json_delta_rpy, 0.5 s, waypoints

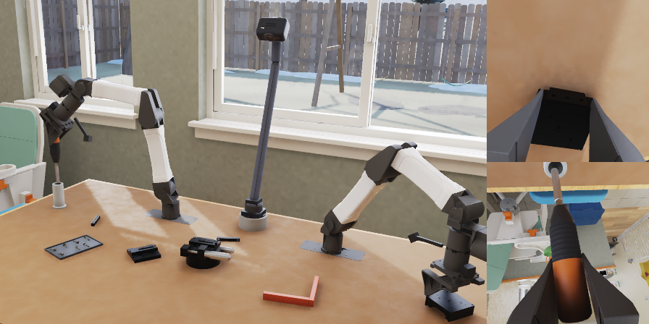R 170 -721 255, 17 -68 -72, 97 25 0, 36. L 233 626 35, -2 -3 -100, -77 64 0, 62. Camera 1555 667 728, -87 -40 -28, -42 91 2

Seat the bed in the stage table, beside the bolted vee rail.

{"right": {"position": {"x": 0.1, "y": 0.0, "z": 0.1}, "grip": 0.35}, "left": {"position": {"x": -0.5, "y": -0.8, "z": -2.1}, "rotation": {"roll": -0.1, "pitch": 0.1, "yaw": -0.1}, "grip": 0.77}}
